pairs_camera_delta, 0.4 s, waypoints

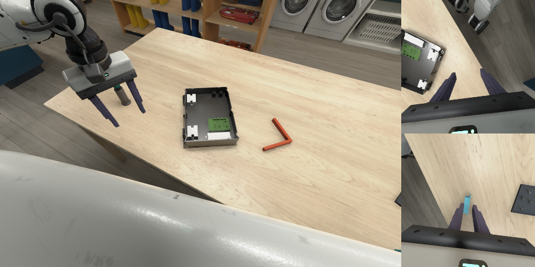R 601 352 401, -2 56 83, 82 -46 34, 26. L -218 -56 455, 0 54 84, -78 52 -33, 75. Base. Camera 568, 0 -54 -84

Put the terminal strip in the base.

R: position x=-5 y=+15 z=+18 rotation rx=+1.0 ry=+0.8 rz=-0.5 | L: position x=+0 y=+0 z=+0 | base forward=+0 left=+0 turn_left=+0.0
